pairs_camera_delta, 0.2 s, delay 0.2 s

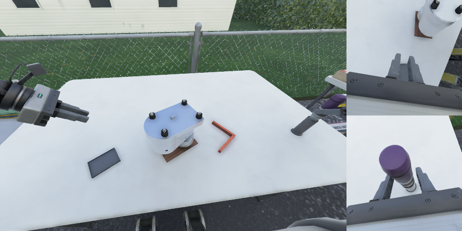R 652 -21 498, -18 -4 98, 97 -17 17, 51. L -293 2 378, 58 33 75, 45 64 -63, 18. Base. Head -7 45. Camera 496, 0 -71 -71

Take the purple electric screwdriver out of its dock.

R: position x=+0 y=+0 z=+6 rotation rx=+0.0 ry=+0.4 rz=-0.3 grip=+3 | L: position x=+0 y=+0 z=+0 | base forward=+0 left=+0 turn_left=+0.0 | head pan=+0.1 tilt=+0.1
